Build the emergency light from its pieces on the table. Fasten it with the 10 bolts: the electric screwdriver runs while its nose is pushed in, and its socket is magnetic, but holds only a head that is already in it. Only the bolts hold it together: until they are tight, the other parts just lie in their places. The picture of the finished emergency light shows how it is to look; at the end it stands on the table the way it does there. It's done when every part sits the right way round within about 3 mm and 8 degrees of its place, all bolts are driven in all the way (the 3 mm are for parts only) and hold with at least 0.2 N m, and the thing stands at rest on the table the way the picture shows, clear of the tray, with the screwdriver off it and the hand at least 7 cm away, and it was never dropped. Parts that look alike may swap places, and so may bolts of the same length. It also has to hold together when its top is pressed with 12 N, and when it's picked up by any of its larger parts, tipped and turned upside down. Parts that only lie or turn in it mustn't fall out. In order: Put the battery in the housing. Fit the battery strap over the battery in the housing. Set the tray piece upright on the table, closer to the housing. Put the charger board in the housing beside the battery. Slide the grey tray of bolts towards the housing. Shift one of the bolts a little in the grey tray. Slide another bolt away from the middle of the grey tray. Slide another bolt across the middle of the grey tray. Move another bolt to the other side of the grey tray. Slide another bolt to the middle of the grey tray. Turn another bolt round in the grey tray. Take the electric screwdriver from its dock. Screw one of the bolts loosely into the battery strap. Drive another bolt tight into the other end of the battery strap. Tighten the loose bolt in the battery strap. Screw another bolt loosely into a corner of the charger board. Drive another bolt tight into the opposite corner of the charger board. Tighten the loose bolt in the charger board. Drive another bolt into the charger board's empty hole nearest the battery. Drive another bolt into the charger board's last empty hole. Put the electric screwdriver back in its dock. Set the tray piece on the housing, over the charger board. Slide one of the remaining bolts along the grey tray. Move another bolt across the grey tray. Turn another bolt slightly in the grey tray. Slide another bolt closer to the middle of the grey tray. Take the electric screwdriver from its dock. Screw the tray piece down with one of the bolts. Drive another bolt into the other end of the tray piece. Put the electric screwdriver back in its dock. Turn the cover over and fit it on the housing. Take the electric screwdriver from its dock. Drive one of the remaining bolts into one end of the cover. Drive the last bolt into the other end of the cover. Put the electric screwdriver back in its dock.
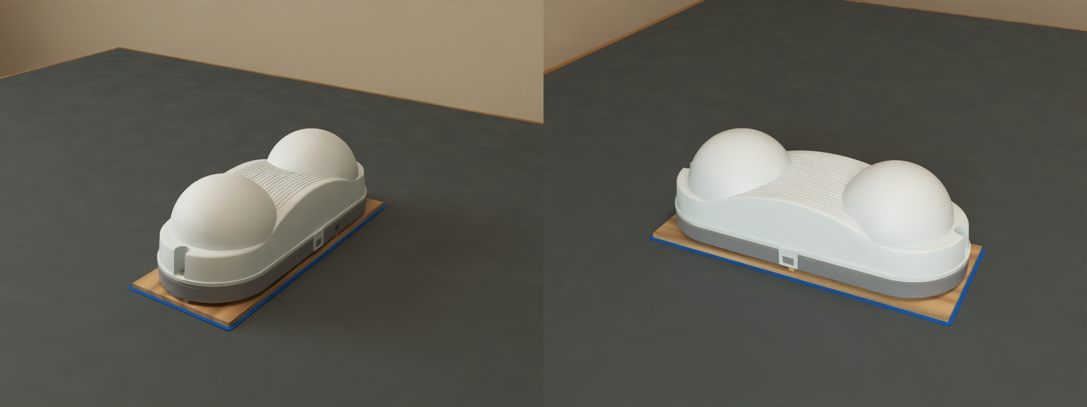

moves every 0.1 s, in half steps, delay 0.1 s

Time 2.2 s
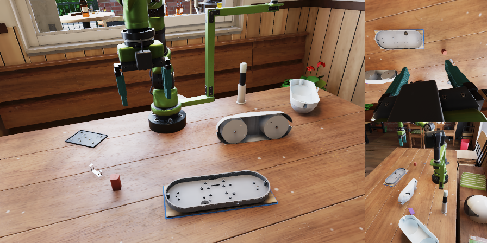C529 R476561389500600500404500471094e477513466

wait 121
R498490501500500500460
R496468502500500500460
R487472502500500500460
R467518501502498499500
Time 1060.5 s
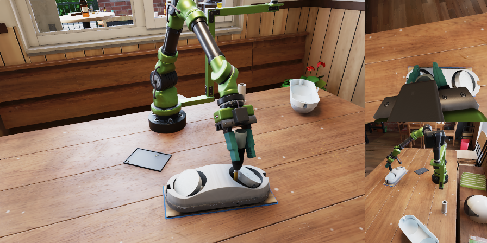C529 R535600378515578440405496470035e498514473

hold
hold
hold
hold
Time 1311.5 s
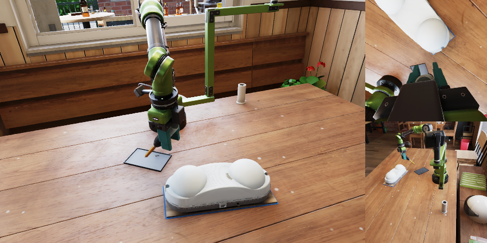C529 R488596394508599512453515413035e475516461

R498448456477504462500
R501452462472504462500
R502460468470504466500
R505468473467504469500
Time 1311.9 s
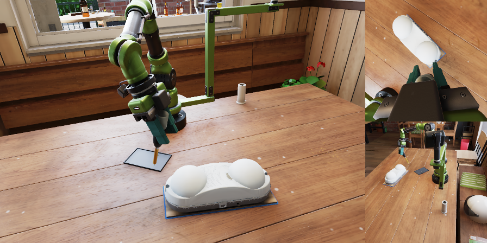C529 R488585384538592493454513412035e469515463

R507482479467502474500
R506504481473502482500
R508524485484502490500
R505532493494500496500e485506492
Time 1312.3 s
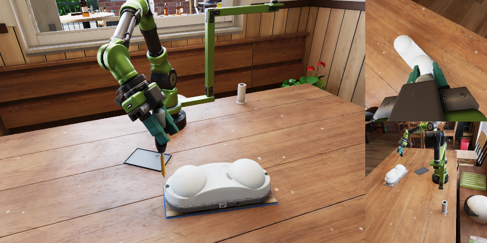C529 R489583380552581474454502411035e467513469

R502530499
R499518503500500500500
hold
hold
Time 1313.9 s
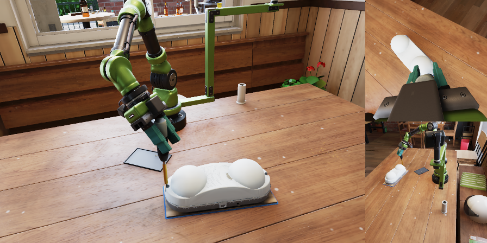C529 R490589379554580472454500411035e464514468

hold
hold
hold
hold
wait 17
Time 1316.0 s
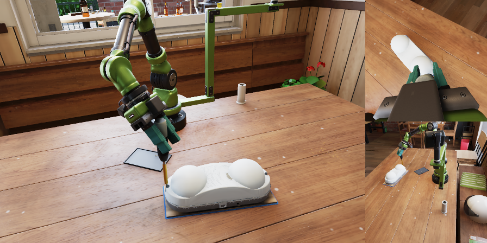C529 R490589379554580472454500411035e464514468

hold
hold
hold
hold
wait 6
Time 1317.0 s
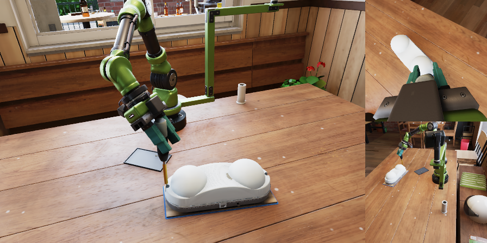C529 R490589379554580472454500411035e464514468

hold
hold
hold
hold
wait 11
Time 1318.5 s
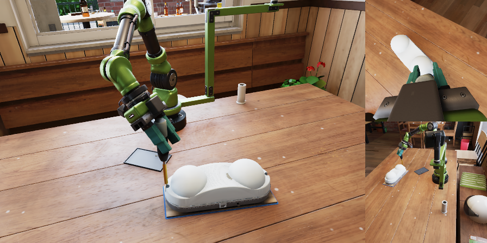C529 R490589379554580472454500411035e464514468

hold
hold
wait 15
R499500498
R499502498
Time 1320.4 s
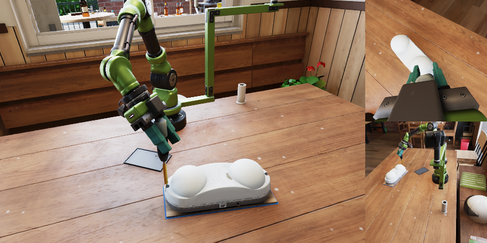C529 R490589379554580472454500411035e464514468

R499510498
R500518500
R503520501
R503516501
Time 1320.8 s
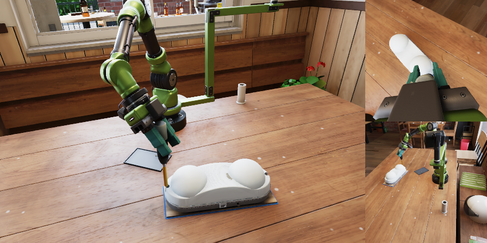C529 R490591379554580472454500411035e464515466

R503512501
R501508502
hold
hold
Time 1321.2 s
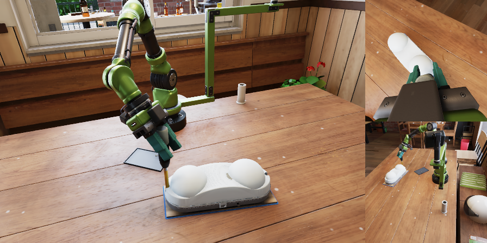C529 R490594379554580472454500411035e464515465

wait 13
R500500500
R500504500
R500506500
R500504500
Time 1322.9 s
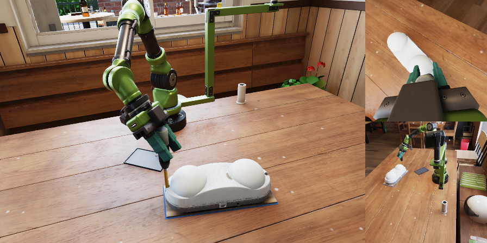C529 R490595379554580472454500411035e463515465

hold
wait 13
R500500500
R500502500
R500504500
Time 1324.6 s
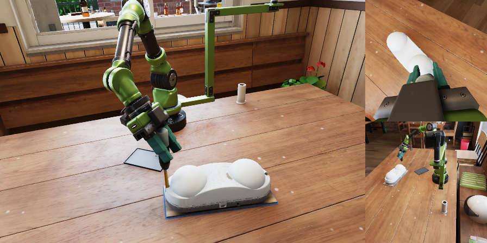C529 R490595379554580472454500411035e463515465

R500506500
hold
hold
R500500500
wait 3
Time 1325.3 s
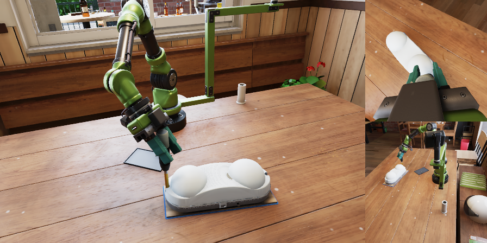C529 R490596379554580472454500411035e463516465

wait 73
R500502500
R500504500
R500508500
R500510500
R500510500
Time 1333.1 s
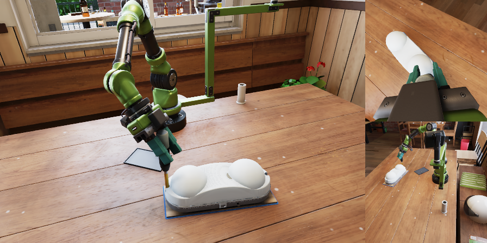C529 R490597379553580472454500411035e463516464

R500510500
hold
hold
hold
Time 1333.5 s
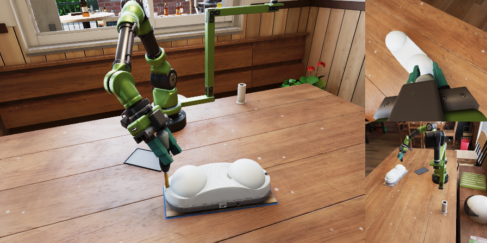C529 R490597379553580472454500411035e463516464

R500508500
hold
hold
R500508500
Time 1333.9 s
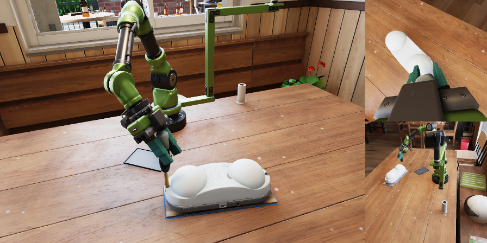C529 R490597379553580472454500411035e463516464

hold
hold
R500508500
hold
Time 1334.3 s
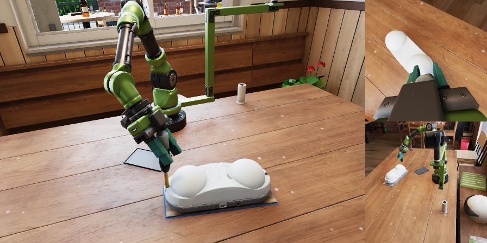C529 R490598379553580472454500411035e463516464

hold
R500508500
hold
hold
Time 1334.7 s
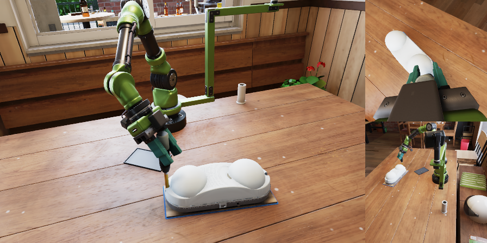C529 R490598379553580472454500411035e463516464

R500508500
hold
R500508500
hold
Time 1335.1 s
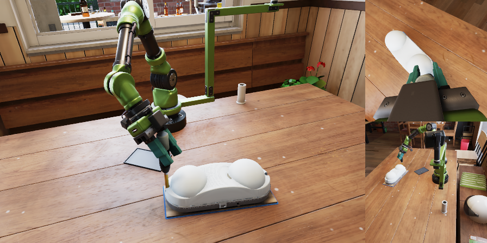C529 R490598379553580472454500411035e463516464

R500508500
hold
R500508500
hold
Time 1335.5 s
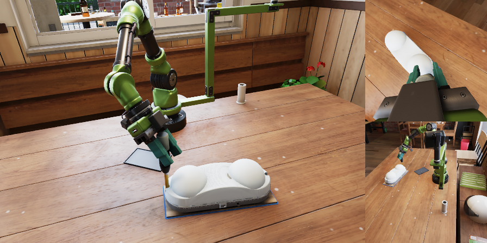C529 R490598379553580472454500411035e463516464

R500508500
hold
hold
hold
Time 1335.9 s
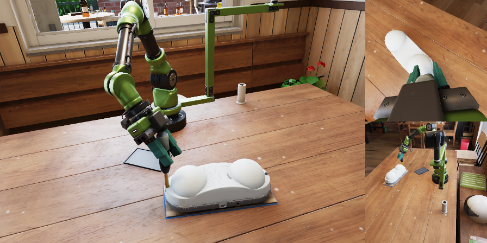C529 R490598379553580472454500411035e463516464

hold
hold
hold
hold
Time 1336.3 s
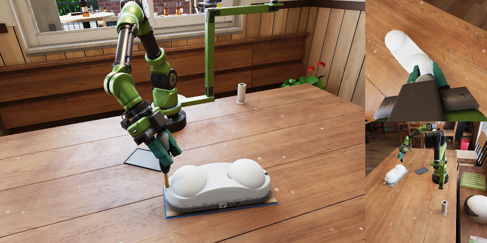C529 R490598379554580472454500411035e463516464

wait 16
R501502502500496500500
R499494503500492500500
R499492503499494498500
R500490500
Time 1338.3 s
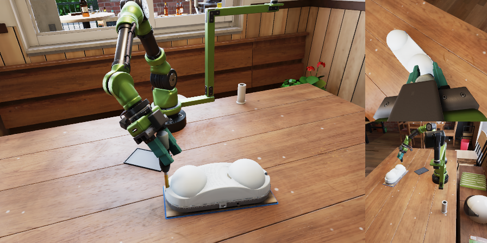C529 R490598379555579474457500410035e462516463

R502490499501498502500
hold
R500496500500500500500
hold
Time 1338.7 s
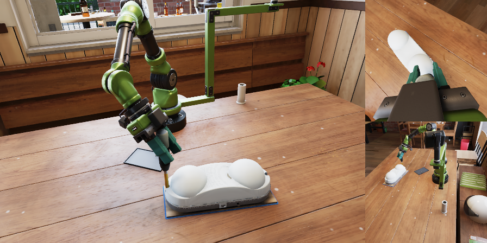C529 R490596379555580474458500409035e463516464

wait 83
R498490501
R498468501
R493446499502504499500
R482438495510512497500
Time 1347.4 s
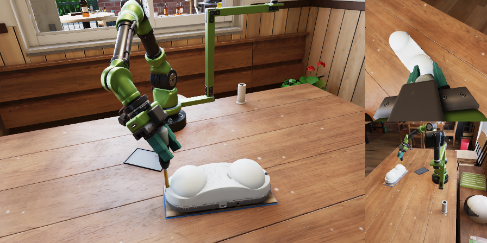C529 R490593379555580474457500410035e463515465

R469448491517520494500
R454480489524528490500
R446508491527532491500
R444522494527534491500
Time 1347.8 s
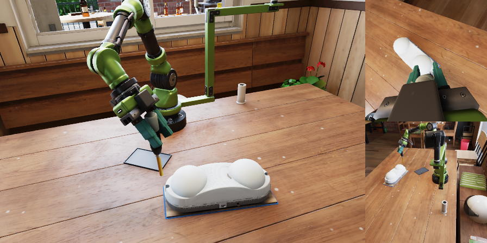C529 R484583378555580476445513417035e463515465

R446526500527534491500
R450526507527534491500
R453524512527536491500
R451526518526536489500
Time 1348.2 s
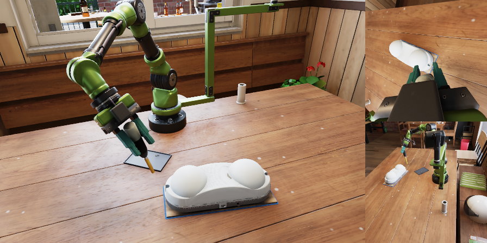C529 R472589377555581479428533439035e459518461

R451526522524534490500
R453526526524534490500
R453526528526534489500
R453528532526534489500
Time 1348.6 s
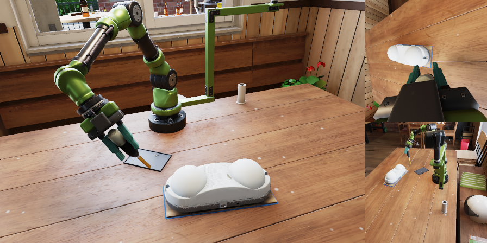C529 R462594381555581480419546464035e456519461

R453528537526534489500
R452528542524536490500
R454530547524536490500
R458530550524536490500
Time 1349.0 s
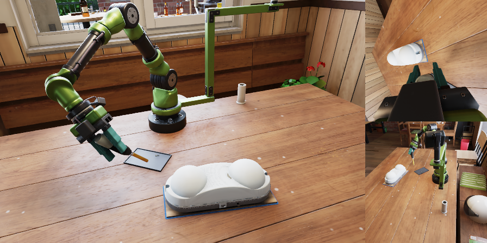C529 R450601390556580480418558501035e453520461

R460530554525534488500e496502500
R460532558525534488500
R462534559523536488500
R466536562523536488500e494502501
